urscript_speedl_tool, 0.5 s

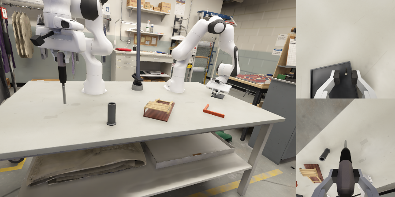R -330 98 640, 0 100 0, -96 0 29, 27. L 631 373 1358, -49 70 -52, -73 0 68, 22. Camera 406, 3 33 94, 100 -10 0

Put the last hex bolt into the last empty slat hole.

speedl(in_tool([0.000, 0.000, 0.000, 0.00, 0.00, 0.00]), a=5) # right
rq_move(255) # right
speedl(in_tool([-0.005, 0.003, 0.010, -0.03, 0.00, 0.03]), a=5) # left
rq_move(221) # left
